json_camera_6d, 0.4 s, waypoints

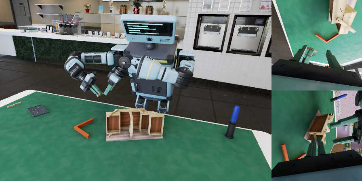R -221 19 1077, 71 70 -13, 55 -66 -51, 8. L -158 0 1033, -52 75 42, -23 35 -91, 66. Base. Camera 1386, 3 -93 -38
{"right": {"position": [-0.221, 0.019, 1.077], "rotation": [0.439, -0.292, 0.850, 0.554, -0.657, -0.512], "gripper": 0.008}, "left": {"position": [-0.158, 0.000, 1.033], "rotation": [0.826, 0.564, 0.011, -0.227, 0.351, -0.909], "gripper": 0.066}, "base": [0.000, 0.000, 0.000]}

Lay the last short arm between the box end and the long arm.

{"right": {"position": [-0.192, 0.021, 1.057], "rotation": [0.390, -0.234, 0.891, 0.545, -0.721, -0.428], "gripper": 0.005}, "left": {"position": [-0.160, -0.005, 1.038], "rotation": [0.745, 0.647, -0.164, -0.390, 0.223, -0.894], "gripper": 0.066}, "base": [0.000, 0.000, 0.000]}
